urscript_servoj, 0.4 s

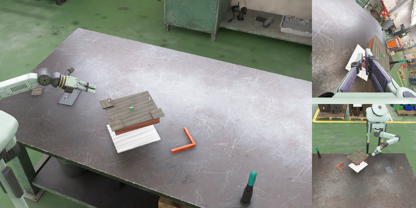R joints -69 90 79 120 77 38 -45, 752 -117 232, 48 -74 -47, -30 -64 71, 6. Torso joints 621. Base. Camera -396 -983 1448, 66 29 -69, 39 -92 -1
servoj([-1.1979, 1.5624, 1.3764, 2.0995, 1.3503, 0.6679, -0.7863])
rq_move(242)
set_torso([0.621])
set_base([0.000, 0.000, 0.0000])

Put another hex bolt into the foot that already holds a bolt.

servoj([-1.1822, 1.4594, 1.4596, 2.2839, 1.8136, 0.4049, -0.7491])
rq_move(255)
